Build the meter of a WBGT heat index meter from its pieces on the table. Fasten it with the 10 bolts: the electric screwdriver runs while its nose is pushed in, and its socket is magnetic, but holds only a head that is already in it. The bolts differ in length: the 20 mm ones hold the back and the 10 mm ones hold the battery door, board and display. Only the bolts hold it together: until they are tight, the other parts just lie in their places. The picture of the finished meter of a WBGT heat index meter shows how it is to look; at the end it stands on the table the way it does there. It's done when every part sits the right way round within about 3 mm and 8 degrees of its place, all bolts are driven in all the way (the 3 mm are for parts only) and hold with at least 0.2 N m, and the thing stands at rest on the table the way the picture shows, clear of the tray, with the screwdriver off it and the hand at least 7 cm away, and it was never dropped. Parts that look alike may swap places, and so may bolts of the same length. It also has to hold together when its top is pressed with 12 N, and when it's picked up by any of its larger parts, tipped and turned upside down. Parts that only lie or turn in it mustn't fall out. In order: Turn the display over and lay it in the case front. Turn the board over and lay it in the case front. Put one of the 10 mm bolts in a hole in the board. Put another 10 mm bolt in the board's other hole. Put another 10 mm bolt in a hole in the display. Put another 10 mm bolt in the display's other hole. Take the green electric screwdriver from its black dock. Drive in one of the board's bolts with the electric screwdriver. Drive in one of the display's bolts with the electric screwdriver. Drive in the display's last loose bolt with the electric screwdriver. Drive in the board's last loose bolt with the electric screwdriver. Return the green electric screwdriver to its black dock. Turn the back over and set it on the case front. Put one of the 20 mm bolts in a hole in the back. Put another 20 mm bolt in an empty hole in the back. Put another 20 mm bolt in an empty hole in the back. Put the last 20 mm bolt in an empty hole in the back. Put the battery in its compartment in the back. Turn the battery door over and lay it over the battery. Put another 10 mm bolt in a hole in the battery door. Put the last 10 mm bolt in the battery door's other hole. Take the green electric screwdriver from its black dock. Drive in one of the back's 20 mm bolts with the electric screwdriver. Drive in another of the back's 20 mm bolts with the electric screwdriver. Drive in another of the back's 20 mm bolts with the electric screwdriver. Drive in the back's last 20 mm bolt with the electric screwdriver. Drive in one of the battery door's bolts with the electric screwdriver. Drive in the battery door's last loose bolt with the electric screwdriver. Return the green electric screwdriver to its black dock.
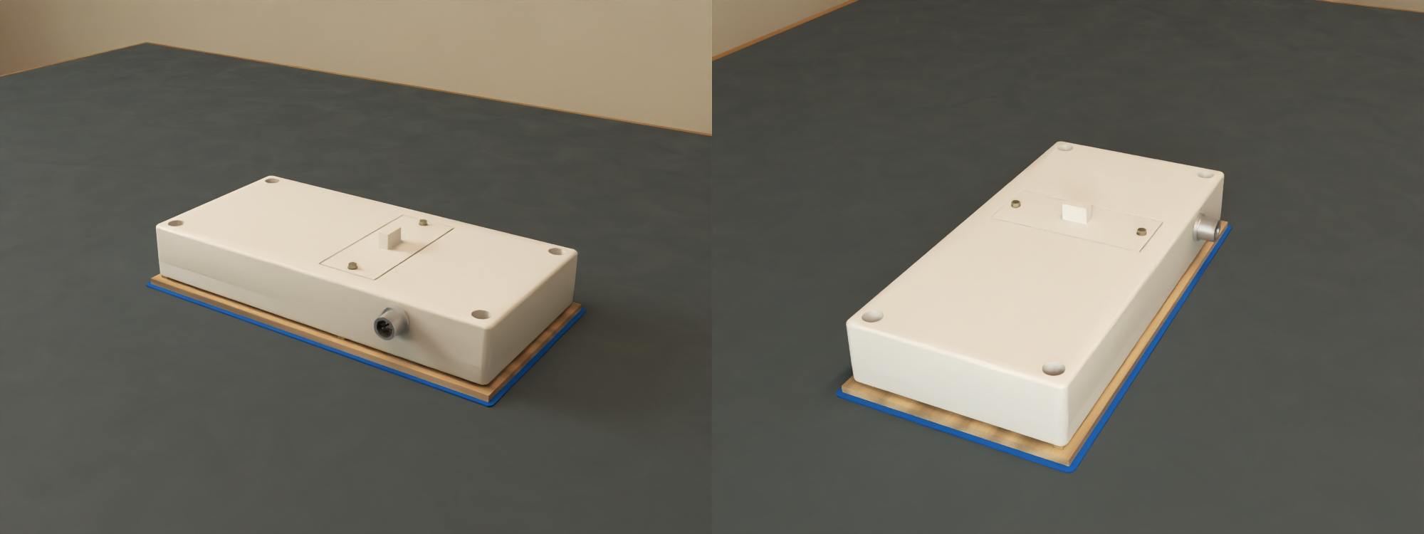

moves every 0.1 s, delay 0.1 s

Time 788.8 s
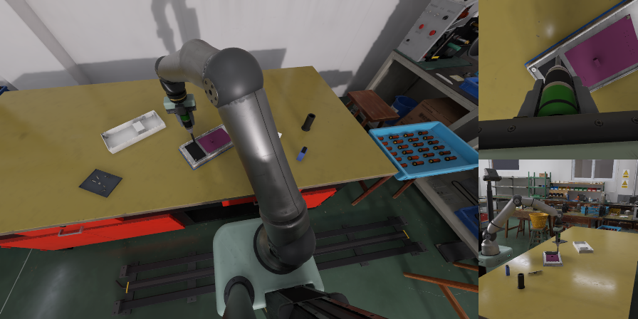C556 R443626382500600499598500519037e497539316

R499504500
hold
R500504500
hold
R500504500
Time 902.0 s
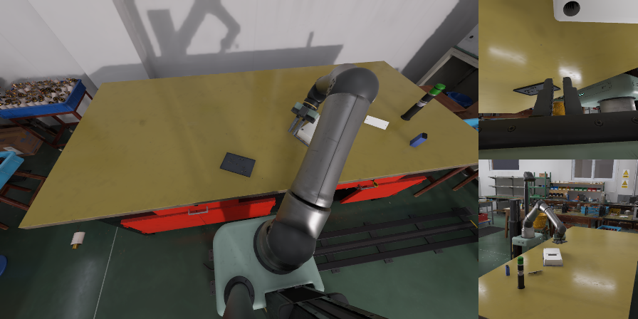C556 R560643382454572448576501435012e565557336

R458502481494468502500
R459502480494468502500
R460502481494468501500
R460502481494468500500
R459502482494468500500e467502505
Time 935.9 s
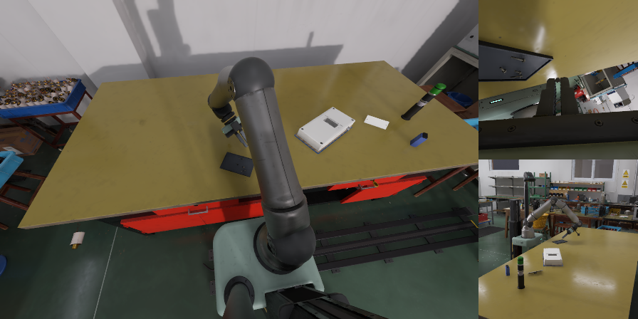C556 R512644367557566450581468549006e506550333

R546492518525516499500
R545492519524518501500
R544491519524519502500
R543490518523519502500
R543490518522520503500
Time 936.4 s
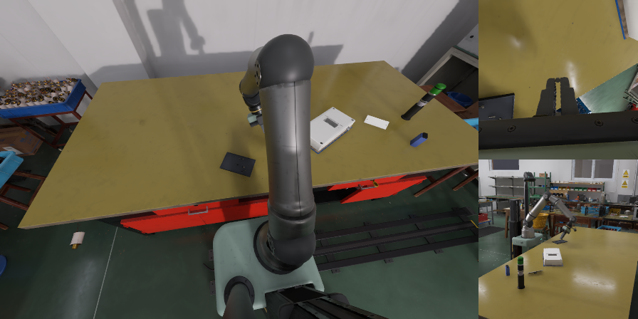C556 R538639377542585469590455501006e519537323

R543491519521521504500
R544491520521522505500
R544491521520522506500
R544491521519522507500
R544491520518523508500
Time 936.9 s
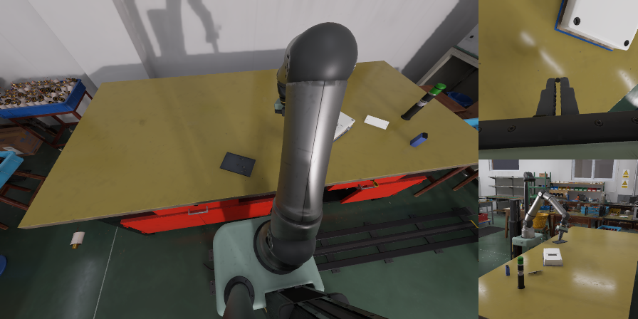C556 R562634388525596490582473450006e531532317

R540494519516522509500
R535502516514519509500
R527511512511515507500
R514519506
R504522502501502501500
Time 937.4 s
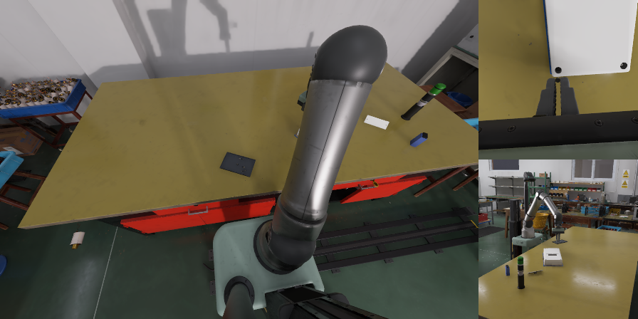C556 R581635396511599509561501420006e542533317

R499519500
R499512499
hold
hold
R500500500
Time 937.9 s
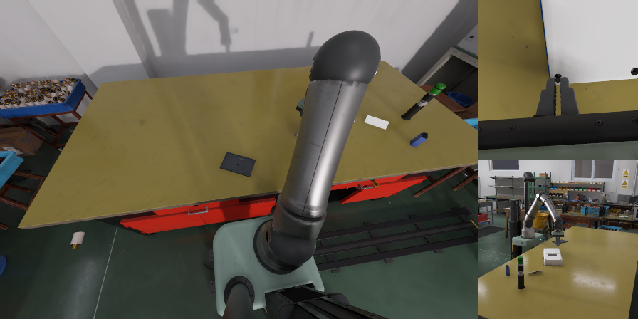C556 R581642396510599509560501420006e543536321

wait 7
R499503500
R499506500
R499509500
R500509500
R500507500
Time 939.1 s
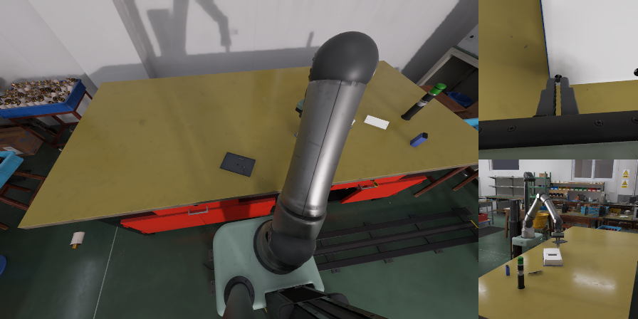C556 R581644396510599509560501420006e543536322

hold
hold
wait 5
R500502501
R500503501
R500504500
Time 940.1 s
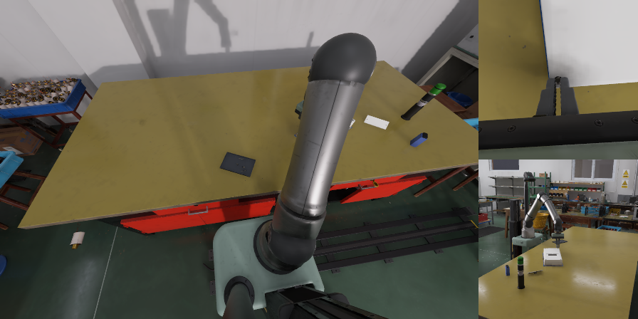C556 R581646396510599509560501420006e543537323

R500503500
R500503500
R500503500
R501503500
R501504500
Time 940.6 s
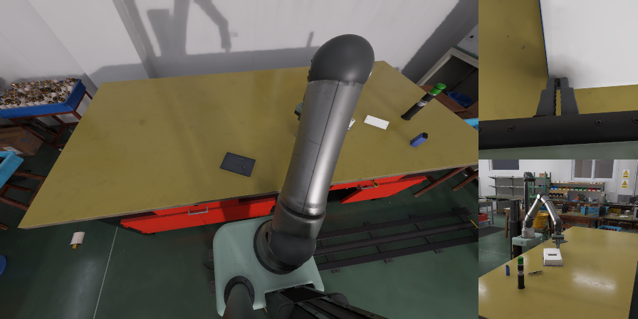C556 R581648396510599509560501420006e544538324

hold
hold
R500503500
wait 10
R501502500
R501502499
hold
hold
R501502499500500500500
hold
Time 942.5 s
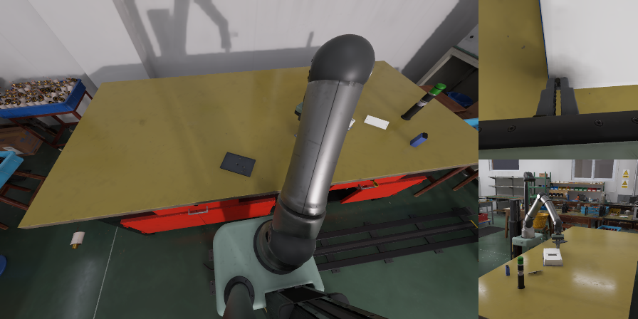C556 R581648396510599509560501420006e544538324

hold
hold
hold
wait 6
R501501500500500500514
R500501500500500500507
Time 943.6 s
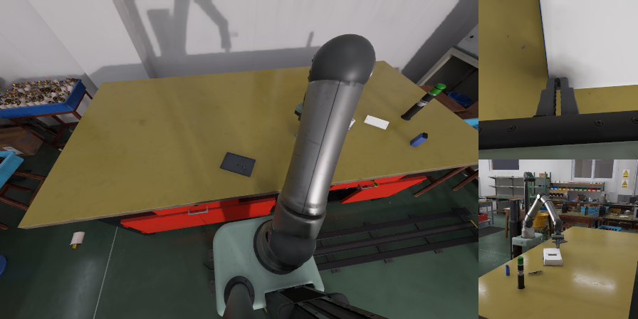C556 R581648396510599510560501420006e544538323

R501502499
hold
R500501500
R500498500
R500494499
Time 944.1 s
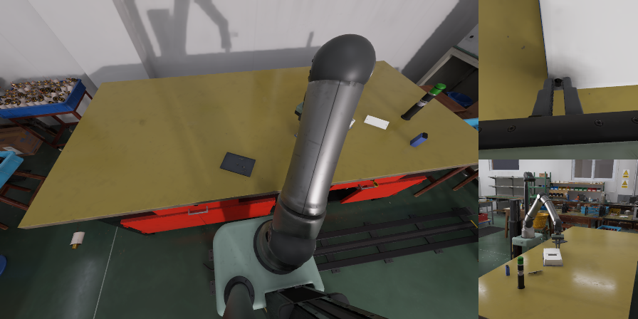C556 R581648396510599509560501420013e544538323

R500487499
R500483500
R499480500
R499481500
R499488499
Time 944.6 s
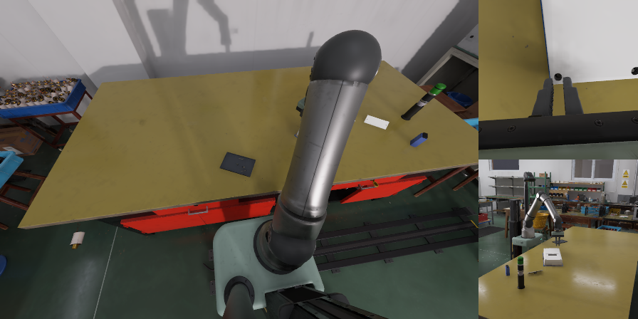C556 R581641395510599510560502420013e543535320

R500497500
hold
hold
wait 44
R500500500500500500496
R494500496499501503500
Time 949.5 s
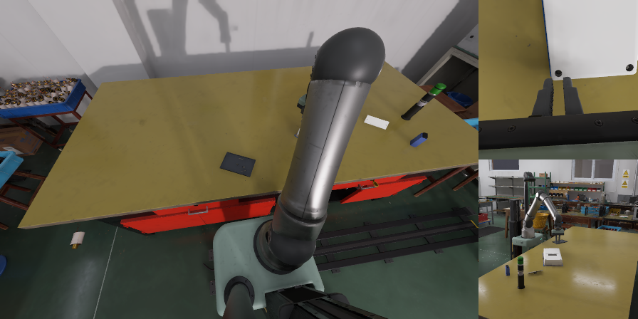C556 R580638395510599510560501420013e543534319

R485502489499502507500
R475503480498504512500
R465504473496506516500
R460504470495507519500
R457505469494507520500
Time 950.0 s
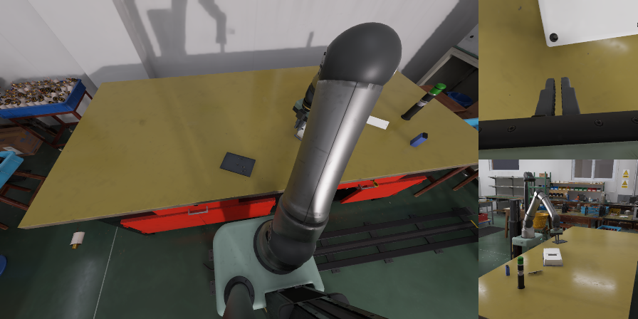C556 R568639386491599505553509416008e544532314

R457505469493507520500
R458504469493507521500
R458503469493507521500
R457504469492507520500
R457504470491506520500
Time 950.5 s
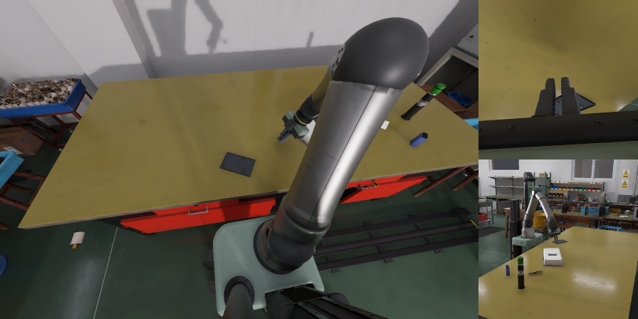C556 R545642369455589497536516408008e546529309

R458502470491506520500
R459501470490505520500
R459501470490505520500
R459501470489505520500
R460501469489504519500
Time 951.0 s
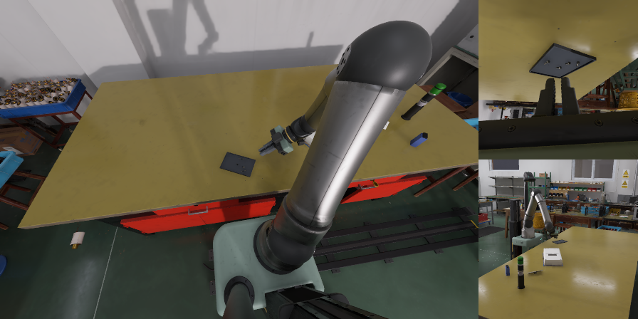C556 R519643351423562489520508402008e549530311

R465508473491503517500
R474517479493502513500
R484522486495501508500
R492523494
R498520499
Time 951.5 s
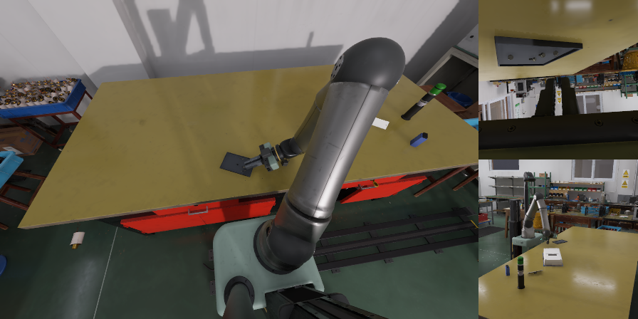C556 R507651341411544486516500401008e554538320

R500516501
R500510500
R500504500
hold
hold
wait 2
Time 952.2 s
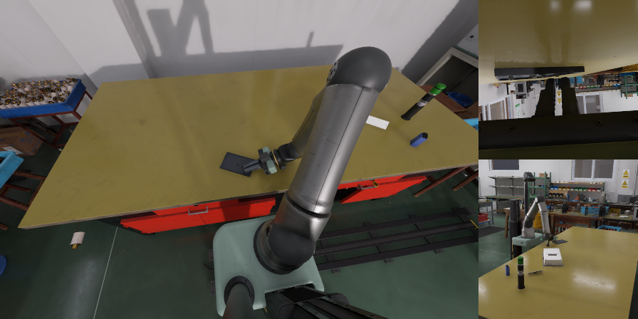C556 R506657341411544486516500401008e556543326

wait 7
R500501500
R500502500
R500502500
R500502500
R500502500
R500502500
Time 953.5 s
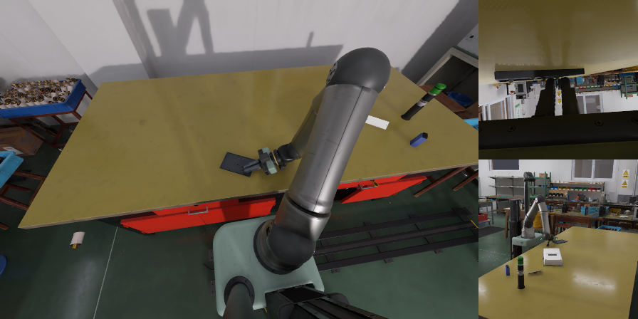C556 R506658341411544486516500401008e556544327

R500502500
R500502500
R500502500
R500502500
R500502500
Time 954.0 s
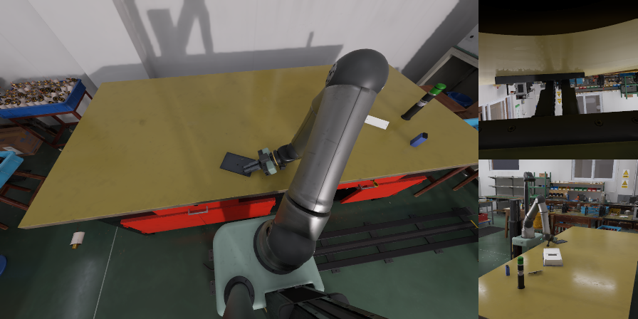C556 R506659341411544486516500401008e557545328

hold
hold
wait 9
R500502500500500499492
hold
hold
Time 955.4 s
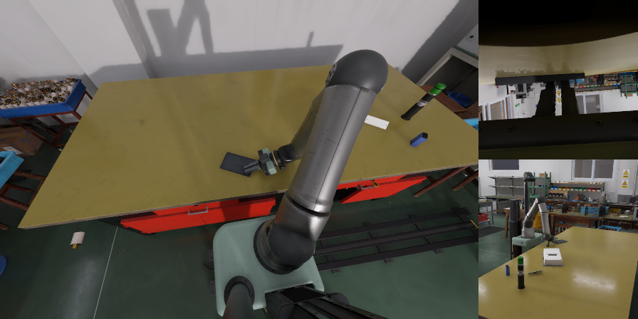C556 R506659341411544486516500401006e557545328

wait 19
R500501500
R500498500
R500493500
R500485500
R500479500
R500479500
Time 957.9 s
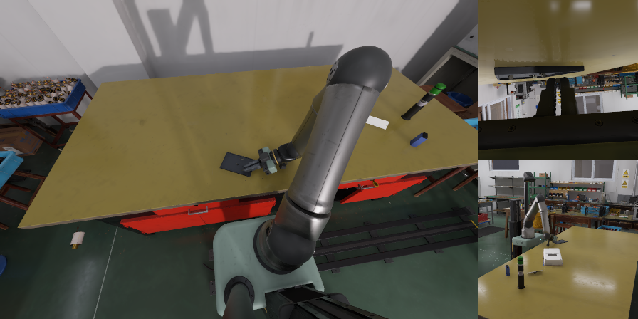C556 R507655341412545486516500401006e556542325

R500482500
R500489500
hold
hold
hold
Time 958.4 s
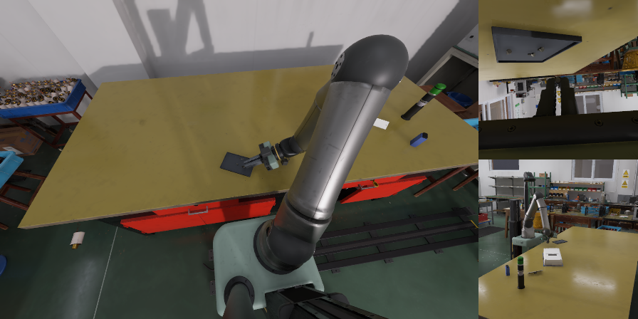C556 R507648341412545486516500401006e553536319

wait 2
B500494500
B500483500
B500469500
B500456500
B499447500
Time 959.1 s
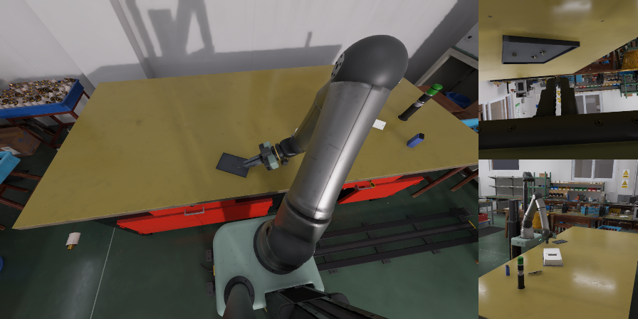C556 R507648341412545486516500401006e553536319

B499442499
B499440499
R500500500 B499442500
B500448500
B500457500
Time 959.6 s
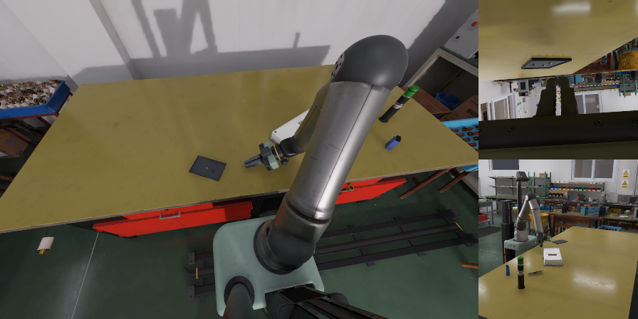C556 R506648341412544486516500401006e553536319

B499468500
B499482500
hold
hold
hold
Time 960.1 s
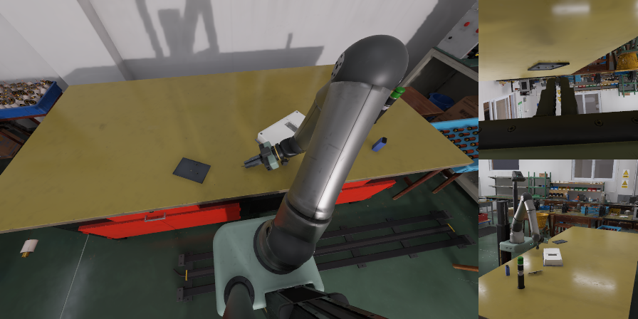C556 R507648341412544486516500401006e553536319

hold
hold
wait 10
R501500501501500500500
R508499506506497498500
R517497512513493496500
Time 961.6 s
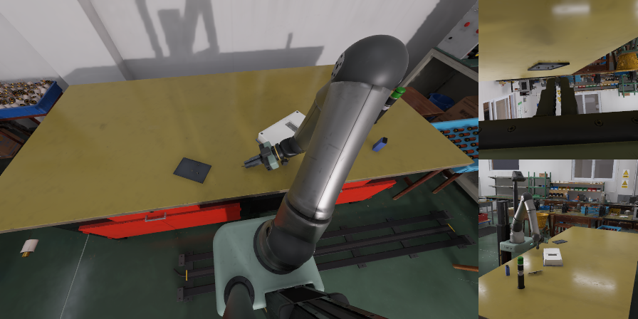C556 R507648341412545486517502401006e553536318

R528495519521489495500
R537494525527486493500
R540493527529483492500
R540494528529481491500
R540494528528480491500
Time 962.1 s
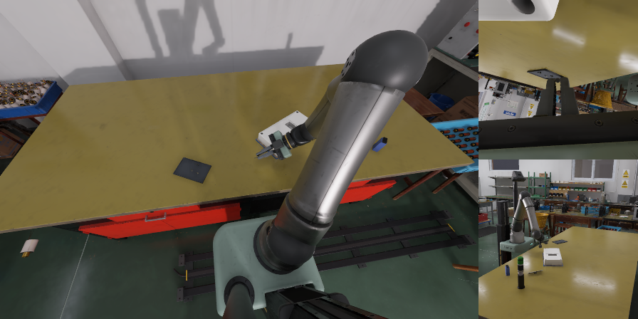C556 R523645352420559488539536415006e554533314

R540493528527479491500
R540493528526477490500
R540493529525476490500
R541492528523476490500
R541492527522475490500
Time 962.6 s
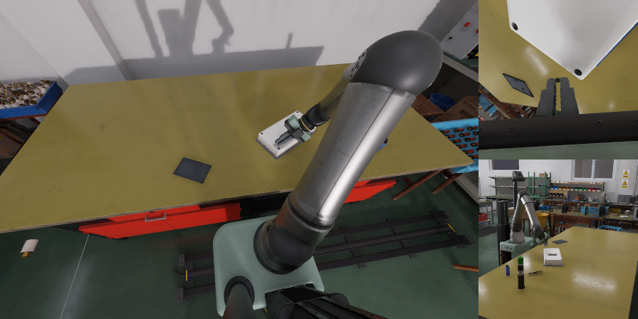C556 R545641368436577493574558466006e557533312

R541493528521474489500
R540493529520473489500
R540492529519472488500
R541493528517471488500
R541492528516470488500
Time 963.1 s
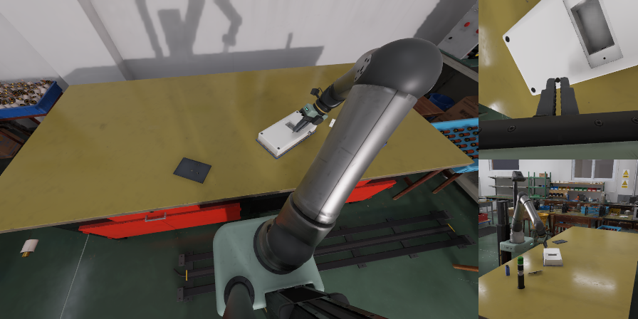C556 R568636384456590498586543529006e562536314

R540492528515470487500
R540491528513470487500
R540493528511470487500
R538500526509472488500
R533508522508476489500
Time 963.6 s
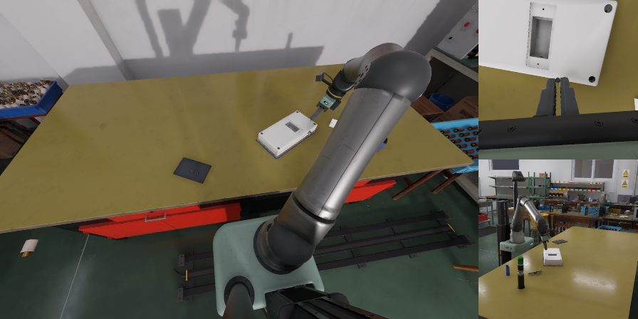C556 R590631400478597503559511580006e567543320

R520518513505485493500
R506523504
R500521501
R500515500500500499500
R500509499
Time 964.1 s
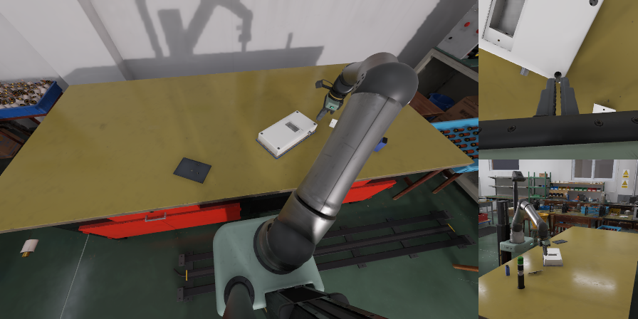C556 R599640406487599506539499592006e572549325

hold
hold
hold
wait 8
R500503501
R499507501
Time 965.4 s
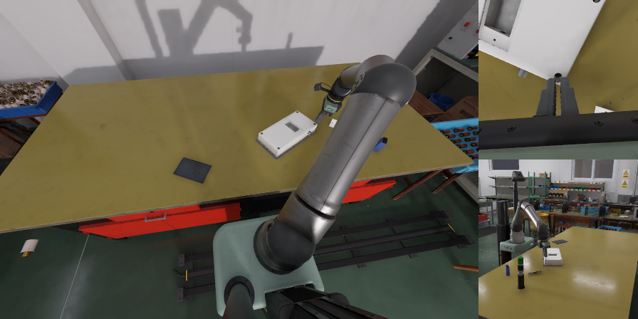C556 R599643406488599506539499592006e572550325

R499509500
R499508500
R500505500
hold
R500500500
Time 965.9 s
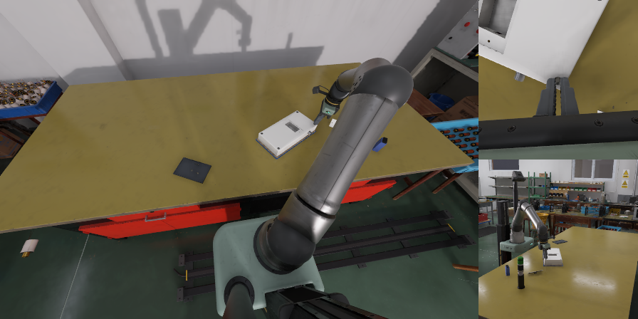C556 R598646406488599506539499592006e572551326

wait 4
R500501500
R500503500
R500504500
R500504499
R500504499
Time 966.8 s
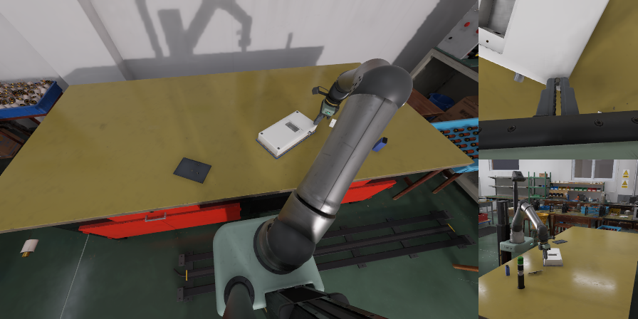C556 R598647406488599506539499592006e572551327

R501504500
R501504500
R500504500
hold
hold
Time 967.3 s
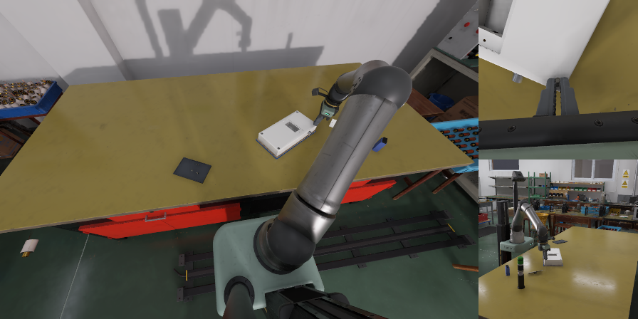C556 R599648406488599506539499592006e573552327

hold
hold
hold
hold
hold
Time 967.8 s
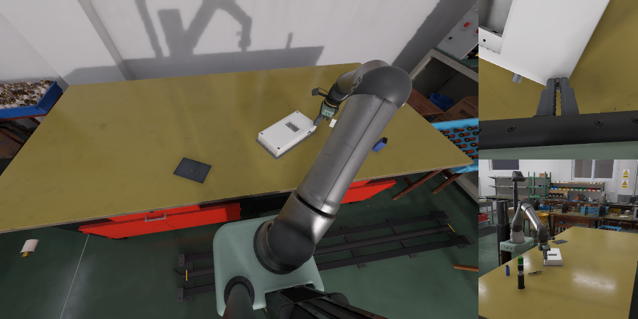C556 R599648406488599506539499592006e573552327

hold
hold
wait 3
Re505502499
hold
hold
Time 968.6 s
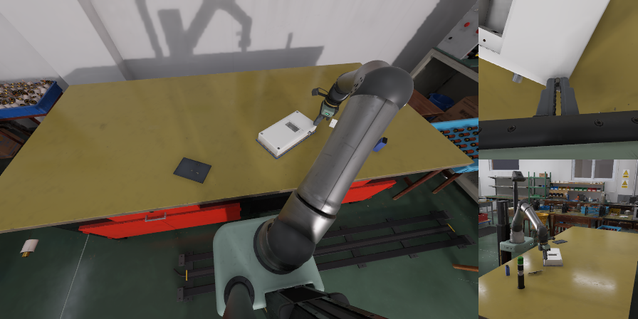C556 R599648406488599506539499592006e573552327

R499503499
hold
R499502499
hold
hold
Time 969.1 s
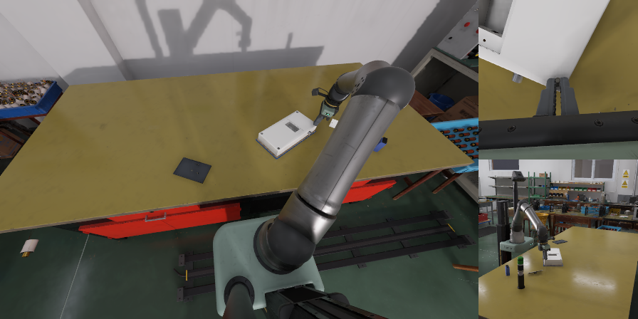C556 R598648406488599506539499592006e574552326

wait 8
R499502499500500501514
R499502499500500501507
hold
hold
hold
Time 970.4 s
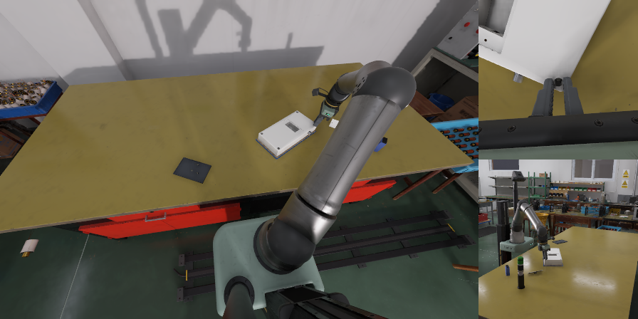C556 R598648406487599507539499592013e574551326

R499499500
R499495500
R499488500
R500483500
R500480500
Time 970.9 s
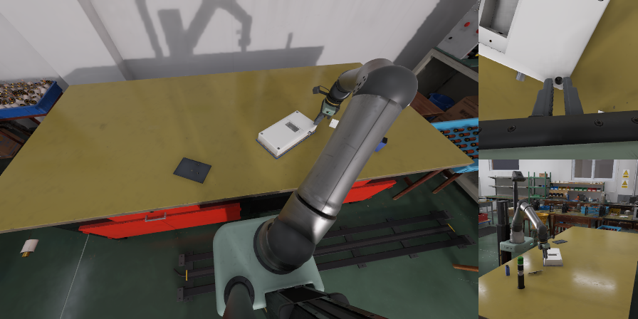C556 R598644405487599506538499592013e573550325

R500480500
R500487500
hold
hold
hold
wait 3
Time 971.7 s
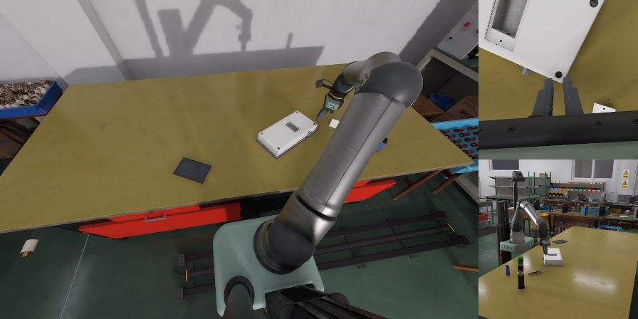C556 R598638405487599507539499592013e572548323

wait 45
B500502500
B500510500
B501522500
B501534500
B500543499
B500551499
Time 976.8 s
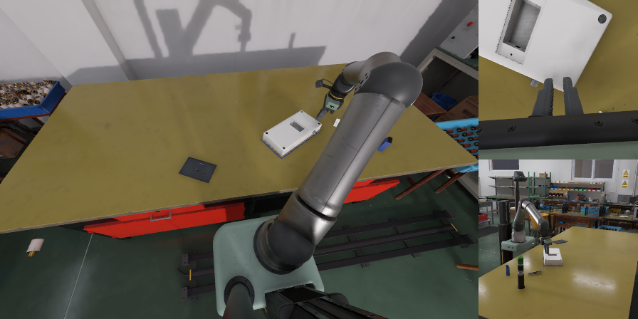C556 R598638405487599506538499592013e572548323

B501558499
B501563499
B501564499
B501564499
B500561500
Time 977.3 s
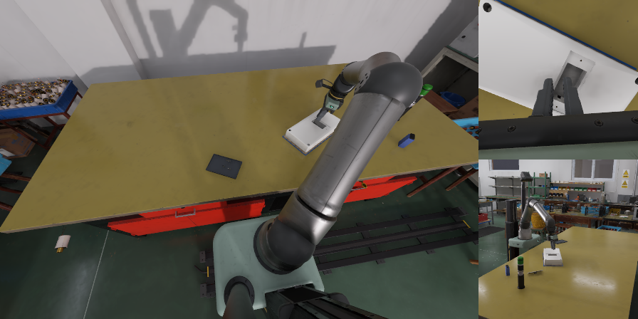C556 R598638406487599507539499592013e572548324

B500556500
B501549499
B501540499
B500530500
B500519500
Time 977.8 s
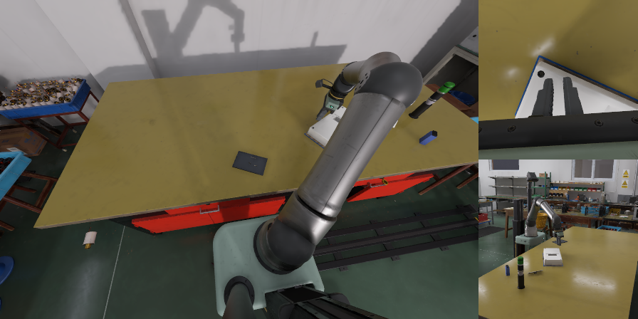C556 R598638405487599507539499592013e573548323

hold
hold
hold
hold
hold
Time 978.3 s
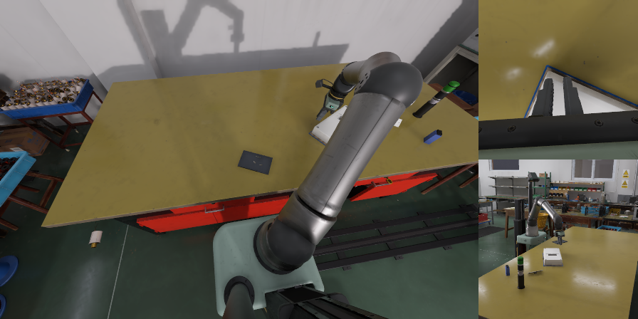C556 R598638405487599506539499592013e572548323

hold
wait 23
R498500499500502501497
R493501496500508503500
R487501492500516506500
R480501488499524509500
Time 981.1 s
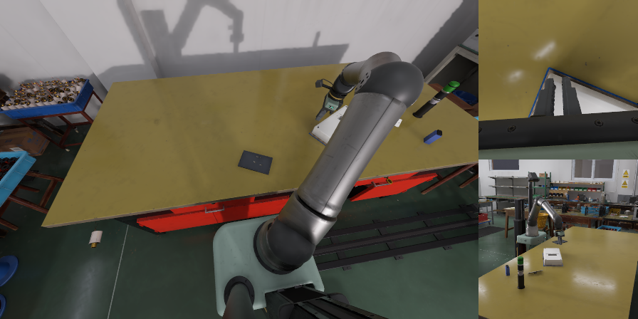C556 R597638405485599507543500590010e572547323

R475502485497529511500
R472502483496530512500
R471502482495531513500
R471502483494531514500
R471502485494530515500
